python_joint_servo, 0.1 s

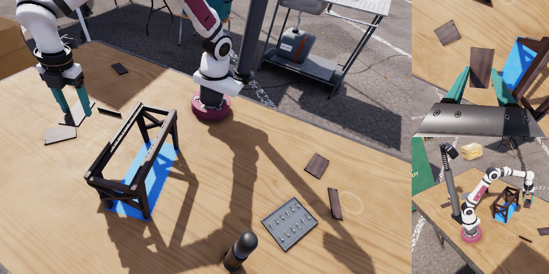R joints 25 33 79 -23 75 -70, 431 -209 208, 6 -6 -100, -42 90 -8, 50. Camera 645 293 619, -59 -28 -76, -49 87 7
arm.servo_j([0.437, 0.574, 1.375, -0.400, 1.313, -1.225])
arm.gripper.move(0.050)

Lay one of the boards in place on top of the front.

arm.servo_j([0.345, 0.585, 1.302, -0.414, 1.380, -1.440])
arm.gripper.move(0.043)
